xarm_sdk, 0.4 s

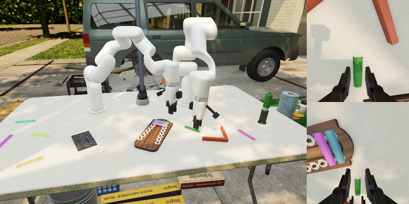R 319 145 853, 4 3 -100, -70 71 0, 30. L 440 262 810, -1 -1 -100, 70 -71 0, 30. Camera 1308 -144 1360, -90 16 -41, 17 99 0
right.set_servo_cartesian([319.2, 144.8, 852.8, -179.8, 2.6, -135.3])
right.set_gripper_position(283)
left.set_servo_cartesian([439.6, 261.5, 810.0, -179.9, 1.0, 44.8])
left.set_gripper_position(290)

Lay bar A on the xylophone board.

right.set_servo_cartesian([363.8, 189.3, 811.1, -179.9, 2.8, -135.3])
left.set_servo_cartesian([470.4, 292.2, 804.4, -179.9, 2.9, 44.5])
left.set_gripper_position(291)
